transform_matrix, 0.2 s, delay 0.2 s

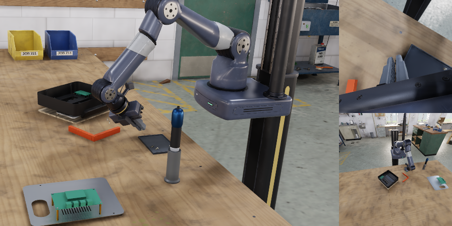R 443 73 37, -68 -21 -70, -61 68 39, 6. Base. Camera 1008 1575 664, -39 -86 -33, -92 38 8
matrix: -0.393 -0.615 -0.684 0.443 -0.699 0.683 -0.212 0.073 0.598 0.394 -0.698 0.037; gripper: 0.006
base: 0.000 0.000 0.000

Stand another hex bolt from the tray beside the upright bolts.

matrix: -0.465 -0.740 -0.486 0.447 -0.876 0.464 0.131 0.020 0.129 0.487 -0.864 0.041; gripper: 0.004
